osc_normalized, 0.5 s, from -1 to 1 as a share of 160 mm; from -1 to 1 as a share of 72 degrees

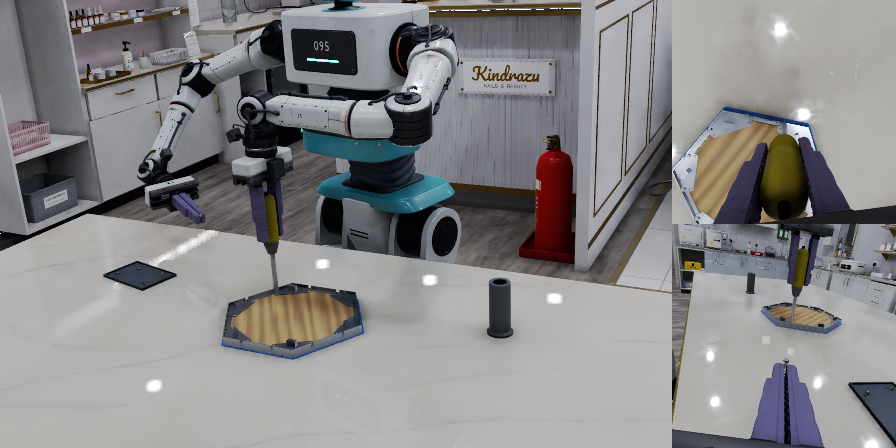R 364 -249 81, 16 96 -23, 99 -17 0, 2. L 447 116 143, 0 0 -100, -99 -13 0, 34. Base. Camera 1464 1359 721, -66 -68 -34, -70 71 -7

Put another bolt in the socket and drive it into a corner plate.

[0.000, 0.000, 0.000, 0.000, 0.000, 0.000, 1.00, -0.004, -0.003, -0.035, 0.003, -0.001, 0.001, 0.63, 0.000, 0.000, 0.000]
